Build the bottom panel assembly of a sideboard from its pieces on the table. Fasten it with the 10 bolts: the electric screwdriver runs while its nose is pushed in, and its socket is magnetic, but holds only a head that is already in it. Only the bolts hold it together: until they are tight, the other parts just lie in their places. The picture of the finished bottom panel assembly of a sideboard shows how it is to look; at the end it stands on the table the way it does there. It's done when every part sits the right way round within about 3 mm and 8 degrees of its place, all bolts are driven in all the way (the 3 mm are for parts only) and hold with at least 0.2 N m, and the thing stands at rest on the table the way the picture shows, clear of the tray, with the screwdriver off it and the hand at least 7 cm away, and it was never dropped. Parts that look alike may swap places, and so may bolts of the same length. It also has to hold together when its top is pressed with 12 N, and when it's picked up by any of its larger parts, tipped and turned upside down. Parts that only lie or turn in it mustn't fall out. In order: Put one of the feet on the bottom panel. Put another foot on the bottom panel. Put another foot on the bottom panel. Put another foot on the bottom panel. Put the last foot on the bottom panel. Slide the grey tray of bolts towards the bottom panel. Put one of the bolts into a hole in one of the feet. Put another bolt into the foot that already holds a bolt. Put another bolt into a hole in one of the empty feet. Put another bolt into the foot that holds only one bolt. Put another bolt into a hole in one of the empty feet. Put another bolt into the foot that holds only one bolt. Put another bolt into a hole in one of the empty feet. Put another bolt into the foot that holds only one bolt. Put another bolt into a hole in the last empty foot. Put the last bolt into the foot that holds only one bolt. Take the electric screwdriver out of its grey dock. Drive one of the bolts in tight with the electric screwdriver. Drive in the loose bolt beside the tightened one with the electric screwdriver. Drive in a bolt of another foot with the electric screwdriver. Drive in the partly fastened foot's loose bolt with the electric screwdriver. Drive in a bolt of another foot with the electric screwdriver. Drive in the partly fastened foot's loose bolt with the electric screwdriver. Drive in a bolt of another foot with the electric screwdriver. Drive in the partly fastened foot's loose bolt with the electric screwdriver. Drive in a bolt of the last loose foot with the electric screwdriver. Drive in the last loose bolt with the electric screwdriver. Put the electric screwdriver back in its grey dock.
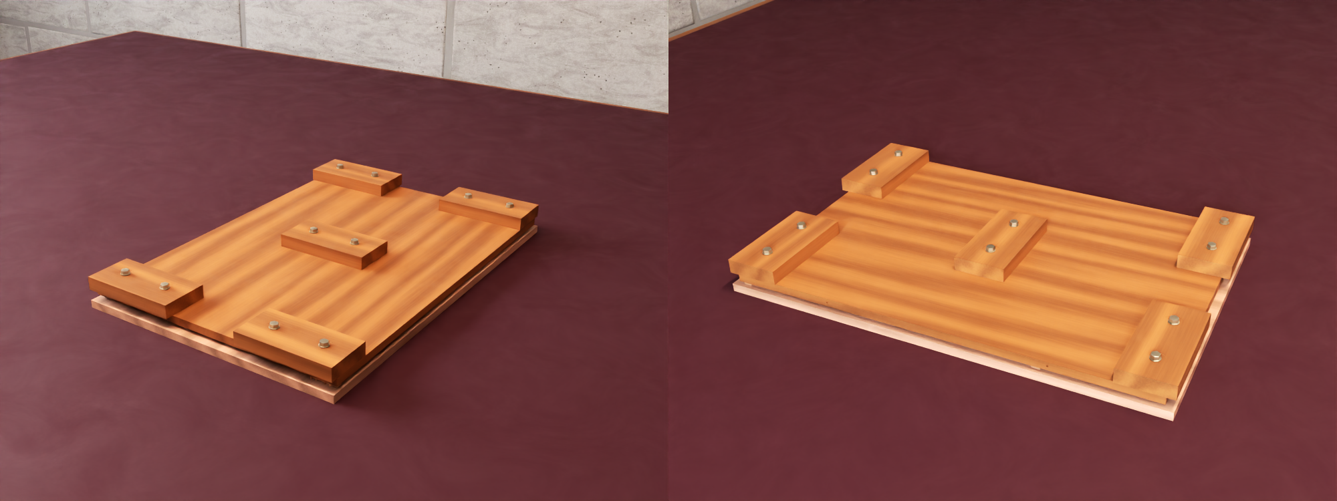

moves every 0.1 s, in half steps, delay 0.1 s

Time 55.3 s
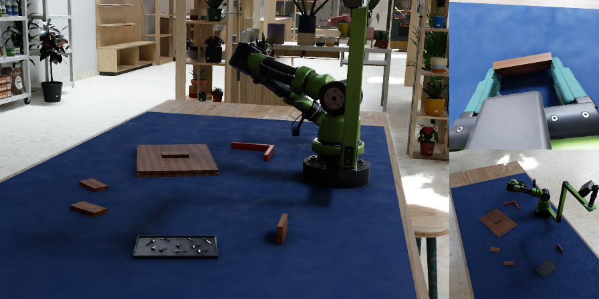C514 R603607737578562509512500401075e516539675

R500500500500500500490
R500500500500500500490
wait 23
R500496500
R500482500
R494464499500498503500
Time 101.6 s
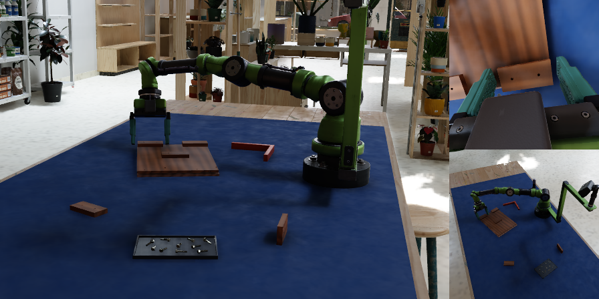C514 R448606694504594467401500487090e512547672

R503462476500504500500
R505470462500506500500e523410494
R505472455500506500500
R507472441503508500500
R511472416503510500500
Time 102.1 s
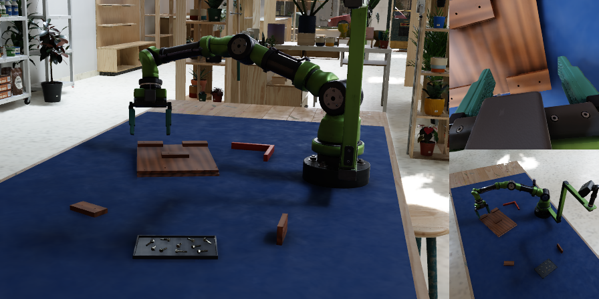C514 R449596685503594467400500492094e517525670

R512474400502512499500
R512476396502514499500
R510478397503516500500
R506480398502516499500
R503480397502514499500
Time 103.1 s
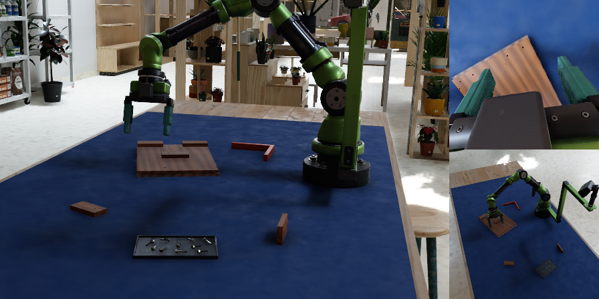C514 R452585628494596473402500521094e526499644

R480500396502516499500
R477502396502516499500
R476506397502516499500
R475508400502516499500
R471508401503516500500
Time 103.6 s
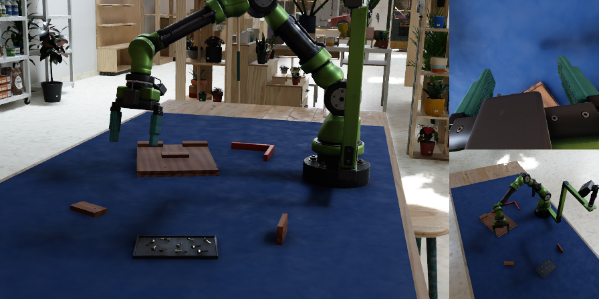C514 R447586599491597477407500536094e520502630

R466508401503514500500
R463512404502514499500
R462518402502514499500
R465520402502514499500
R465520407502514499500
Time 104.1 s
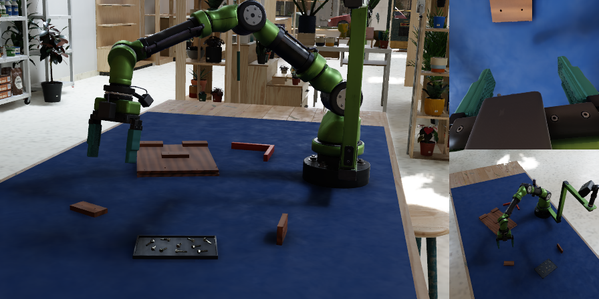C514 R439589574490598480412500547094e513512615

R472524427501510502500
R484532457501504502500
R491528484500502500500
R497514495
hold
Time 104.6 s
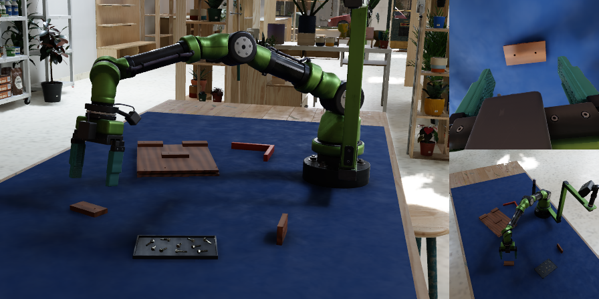C514 R433596558489598483416500554094e508528602

hold
hold
hold
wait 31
R495508496498502501500
R490522490497506502500
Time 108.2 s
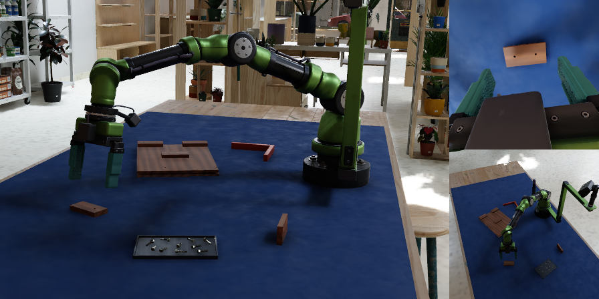C514 R433596557489598482416500554094e507528602

R487536485495506503500
R487548485493506505500
R489546488495506503500
R495538496498502501460
R499522498498500501460
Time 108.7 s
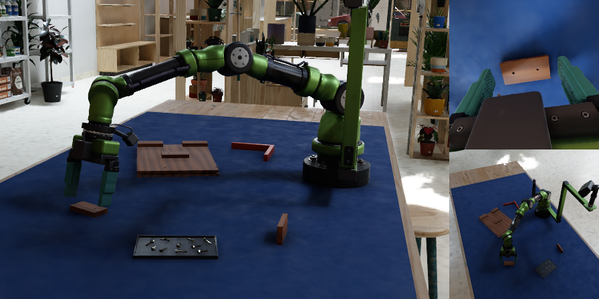C514 R430607554485597479419500559094e505535601

R500508500500500500460
hold
hold
hold
hold
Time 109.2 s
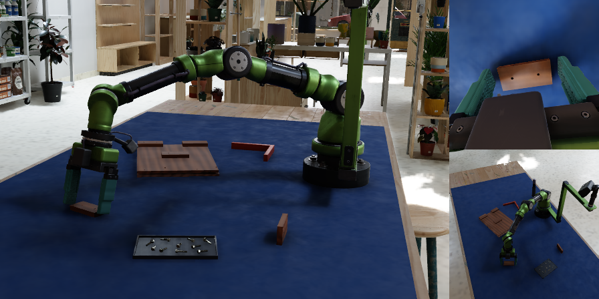C514 R430609554485597479419500558094e505535601

R500500500500500500460
R500502500501500502490
R500500500501500502490
R500502500500500500490
hold
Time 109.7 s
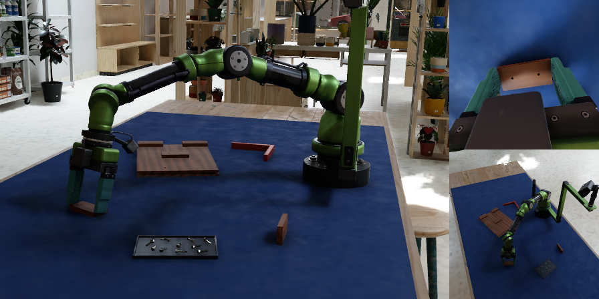C514 R430609554485597479419500558075e505535601

hold
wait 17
R500498500
R500484500
R500466503
R511452522500494500500
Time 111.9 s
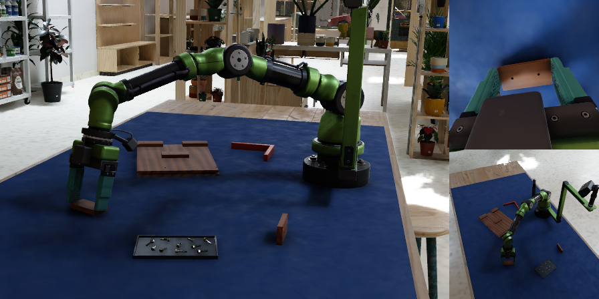C514 R430605554485597479419500558075e506533601

R523446545500486500500
R532454566500478500500
R538468581499472498500
R540476590499470498500
R539480593502470499500
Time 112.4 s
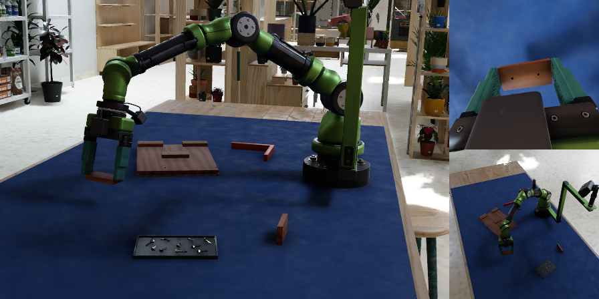C514 R438594573489596476408500540075e511514618

R539486593502468499500
R541492591500468500500
R542498593499470498500
R541504591500470497500
R541510591502470499500
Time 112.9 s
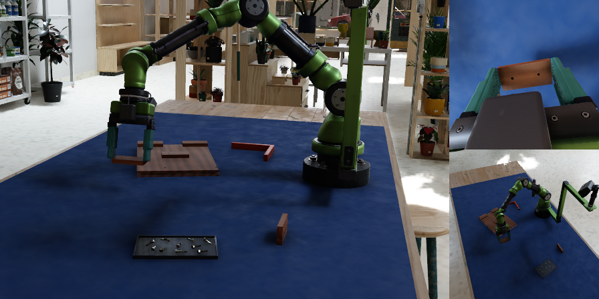C514 R449593599497596474401500512075e518505635

R539512593500470500500
R536518588500470500500
R534524582502474499500
R523532553502484499500
R511534522500492500500
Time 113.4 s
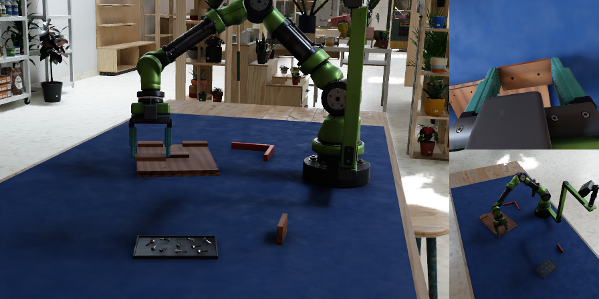C514 R457599621503597474401500487075e522504647

R503524505
hold
hold
hold
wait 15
R499502508
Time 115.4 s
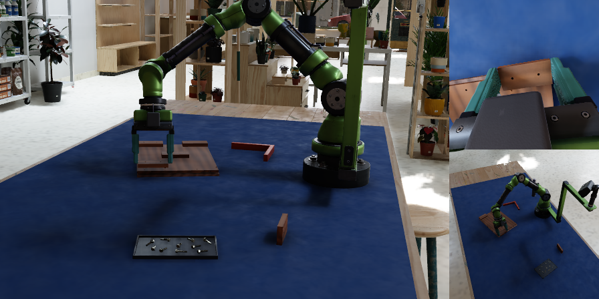C514 R458602622503597474401500486075e521505648

R495504521500502500500
R493508525
R496514518
R500516510
R501514504
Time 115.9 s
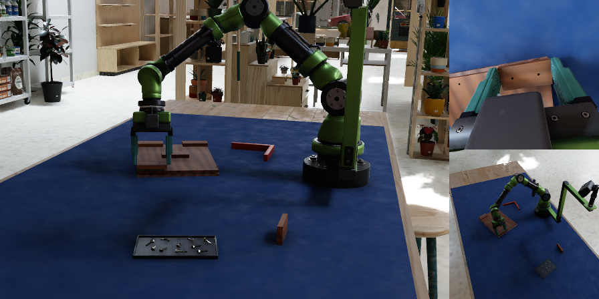C514 R457604626503597474401500487075e520507650

R500510500500500500515
hold
hold
hold
hold
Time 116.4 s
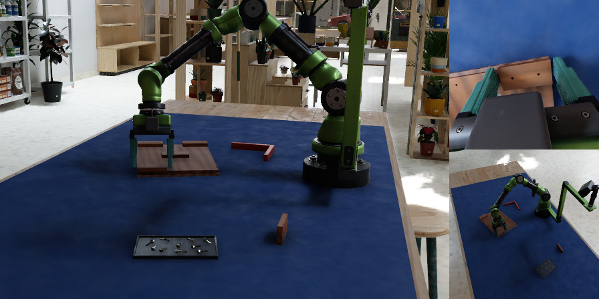C514 R457606626503597474401500487090e519507650

hold
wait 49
R500498500
R499484498
R499466496500502500504
R514452478500512500500
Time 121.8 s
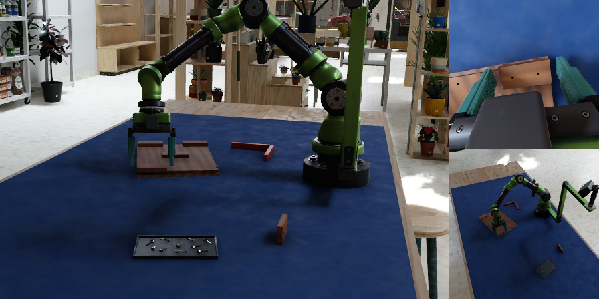C514 R457603626503597474401500487090e520507650

R530448456502522499500
R542452438502532499500
R552460431500538500500
R555466426500540500500
R556470423502540499500
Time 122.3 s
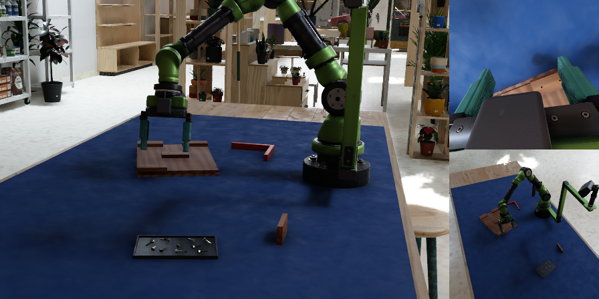C514 R469590609495597475402499518094e535491639

R556474420502540499500
R557478418499542498500
R557480418499542498500
R557482418502542499500
R555484419502542499500
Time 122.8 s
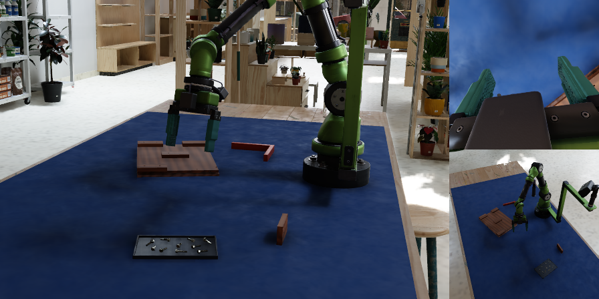C514 R484584589487597479414500552094e548484629

R553484420500542497500
R553488420499542498500
R555490422499542498500
R557494422499544498500
R559498421499544498500
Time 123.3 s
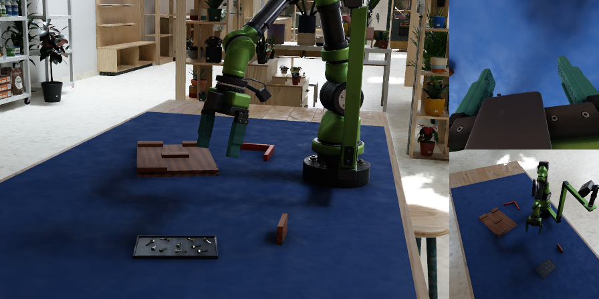C514 R501580565480597488445500584094e558482619

R561502420500544497500
R559504418500544497500
R559506418499542498500
R559508418499542498500
R561512420499542498500e472524447
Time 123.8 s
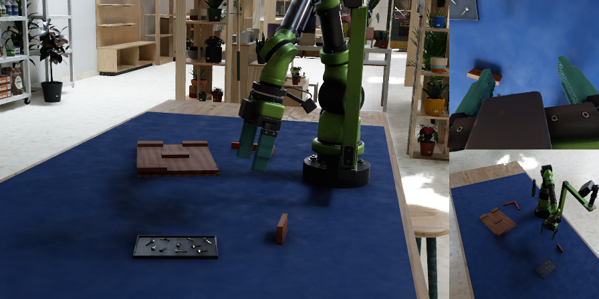C514 R519581543479598497483500598094e555485607

R560516423499542498500e460532445
R557516425499542498500e458538441
R555518429500538500500e463544441
R537526452500526500500e469538456
R516530478497512500500e474526477
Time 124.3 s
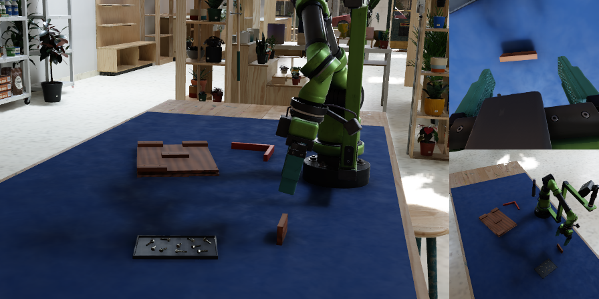C514 R534587525479598505518499598094e545495591

R504520492497504500500
hold
hold
hold
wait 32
R500502500500500497500
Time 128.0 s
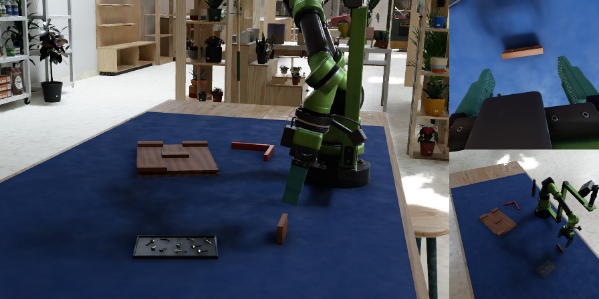C514 R534589524479598504519500598094e543497590

R497504500497500490500e479508508
R496506501495500479500
R496510501493502466500
R496514501491502453500
R493514500486502446500e421544534
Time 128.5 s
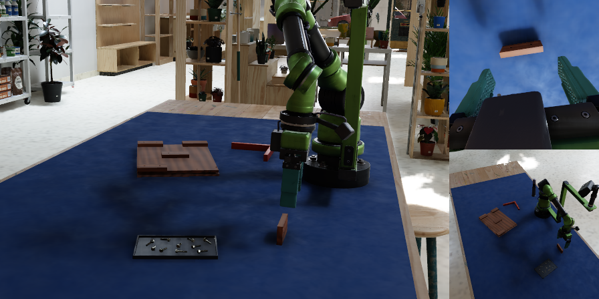C514 R533592524505600500520499598094e532501594

R494514499485502444500
R496518501486500443500
R494520502486500443500
R491520501486502443500
R491522501486502443500e437598523
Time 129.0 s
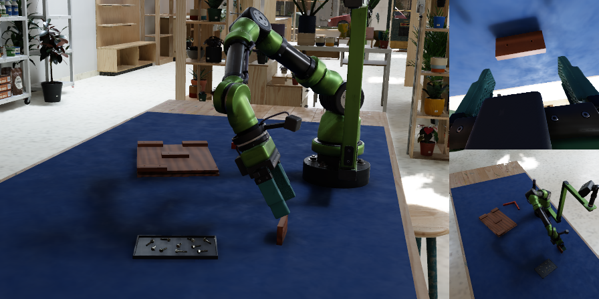C514 R532596524552585489521500598094e515515601

R490522500486502446500
R488522501488502452500
R491516501490500463500
R496510501494500475500
R499506498496500488500
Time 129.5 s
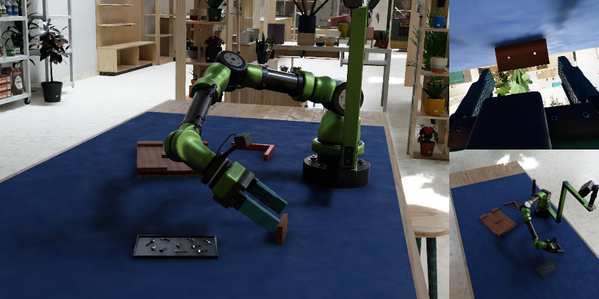C514 R529601524584551481522500597094e502542604

R500504500
hold
hold
hold
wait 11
R500510500
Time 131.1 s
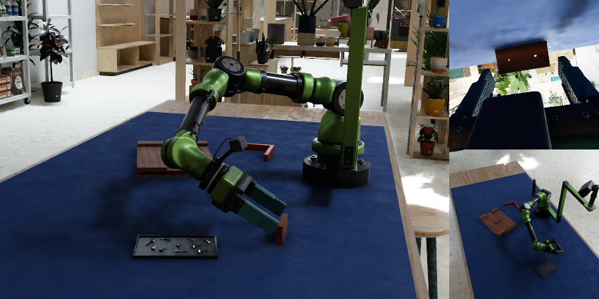C514 R529602524584550481522500597094e502543604

R502522499
R502526499
R500522500500500500460
R500514500500500500460
R500506500500500500460
